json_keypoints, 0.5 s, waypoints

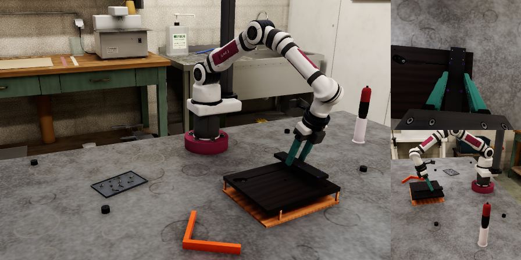R 401 110 92, -37 -3 -93, -8 100 0, 38. Camera 1182 -538 537, -87 36 -34, 38 92 0
{"arm": {"points": [445.0, 114.1, 203.7, 403.4, 81.0, 92.3, 398.5, 139.1, 92.1]}}

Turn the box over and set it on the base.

{"arm": {"points": [444.2, 116.1, 202.9, 401.6, 92.8, 91.4, 398.3, 132.6, 91.5]}}
